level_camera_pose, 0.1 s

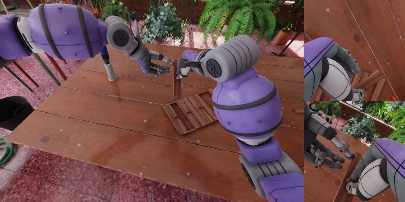R 102 282 363, -21 94 26, 7 -25 97, 0, tips 16 38 123, 16 57 124, 6 45 63, -11 43 56. L 66 274 407, 96 29 2, 28 -88 -39, 30, tips 15 -24 124, 24 -69 125, 7 -69 125, -10 -41 66. Base. Head 13 50. Camera 480, 0 77 64, 100 0 0
R525571341479594526507475597000t500500500i500500500m500500500r500500500 L517569352596529502528412461030t500500500i500500500m500500500r500500500 B500500500 E500500

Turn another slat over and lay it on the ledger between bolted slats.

R526571341t501506498i501494498 L512567352596529502528412461030 E499500
